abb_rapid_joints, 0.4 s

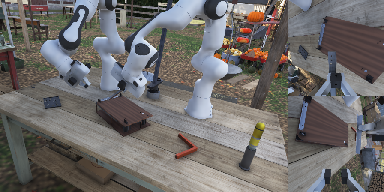R joints 7 8 0 130 52 68 -18, 520 -174 224, -26 71 -66, 23 71 67, 20. L joints 38 4 -1 135 44 44 -181, 438 5 218, -21 -44 -87, 3 89 -46, 0. Camera 1263 511 648, -82 -38 -43, -45 89 8
T_ROB_R: MoveAbsJ [7.1,8.0,0.2,129.7,52.4,68.1,-17.8], vmax, fine, tool0;
T_ROB_R: g_MoveTo 20.0;
T_ROB_L: MoveAbsJ [38.2,3.6,-1.3,134.6,44.1,44.4,-180.6], vmax, fine, tool0;
T_ROB_L: g_MoveTo 0.4;

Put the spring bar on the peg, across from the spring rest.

T_ROB_R: MoveAbsJ [3.0,5.2,-4.9,131.7,37.8,69.1,-16.1], vmax, fine, tool0;
T_ROB_R: g_MoveTo 24.0;
T_ROB_L: MoveAbsJ [39.8,1.3,-1.0,140.2,25.3,37.5,-167.8], vmax, fine, tool0;
T_ROB_L: g_MoveTo 0.0;
